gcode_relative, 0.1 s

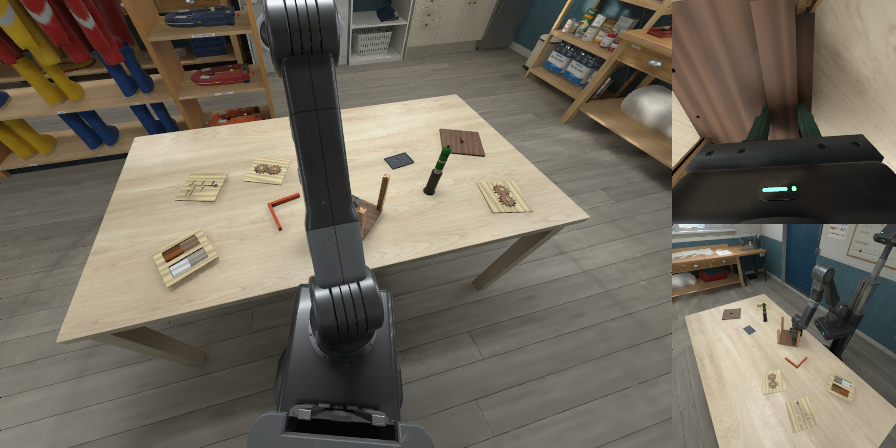R 444 48 39, -1 -1 -100, -89 46 1, 37. Base. Camera -95 5 742, 59 4 -81, 7 -100 0

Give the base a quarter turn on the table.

G91 G1 X-0.1 Y-0.2 Z-4.1 A0.0 B0.0 C0.0 S21.0
